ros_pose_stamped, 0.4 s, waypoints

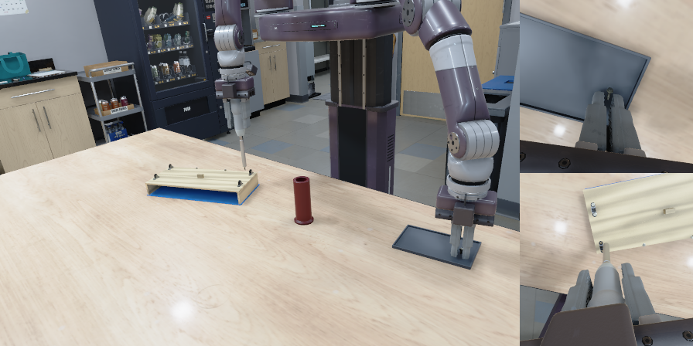R 382 -31 199, 2 1 -100, 43 -90 0, 36. L 343 563 18, 0 0 -100, -30 96 0, 8. Base. Camera 1031 804 487, -59 -70 -39, -73 67 -10
right_pose: {position: {x: 0.3825, y: -0.0313, z: 0.1993}, orientation: {x: -0.975, y: -0.222, z: -0.012, w: 0.003}}
right_gripper: {position: 0.0356}
left_pose: {position: {x: 0.3434, y: 0.5628, z: 0.0181}, orientation: {x: 0.150, y: -0.989, z: -0.002, w: 0.002}}
left_gripper: {position: 0.0085}
base: {forward: 0.0000, left: 0.0000, turn_left: 0.000}

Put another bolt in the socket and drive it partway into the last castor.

right_pose: {position: {x: 0.3824, y: -0.0314, z: 0.2000}, orientation: {x: -0.975, y: -0.222, z: -0.011, w: 0.003}}
right_gripper: {position: 0.0000}
left_pose: {position: {x: 0.3428, y: 0.5621, z: 0.0156}, orientation: {x: 0.150, y: -0.989, z: -0.003, w: 0.001}}
left_gripper: {position: 0.0092}
base: {forward: 0.0000, left: 0.0001, turn_left: 0.000}
